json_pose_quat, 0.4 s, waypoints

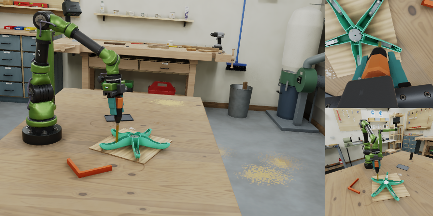R 344 -65 178, 14 -9 -99, -51 -86 0, 36. Camera 527 -1404 626, 1 95 -30, 100 2 7
{"arm": {"position": [0.344, -0.065, 0.178], "rotation": [0.023, 0.962, -0.261, 0.081], "gripper": 0.036}}

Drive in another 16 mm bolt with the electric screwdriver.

{"arm": {"position": [0.344, -0.065, 0.183], "rotation": [0.024, 0.962, -0.260, 0.082], "gripper": 0.026}}
